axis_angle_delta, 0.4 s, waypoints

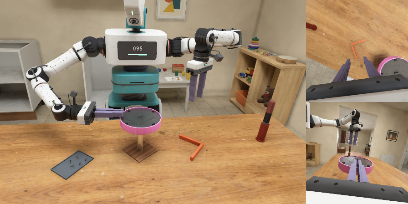R 440 -103 200, 17 99 2, 99 -17 -1, 6. L 440 230 268, 0 0 -100, 59 -81 0, 52. Base. Camera 1258 -123 655, -88 17 -44, 17 98 4

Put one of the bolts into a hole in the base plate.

right position: 0.0 0.3 -0.2; rotation: 0.86 -0.48 0.15 0.2; gripper: 0.0
left position: 0.0 0.0 0.0; rotation: 0.19 0.97 0.13 0.1
base: 0.0 0.0 0.0
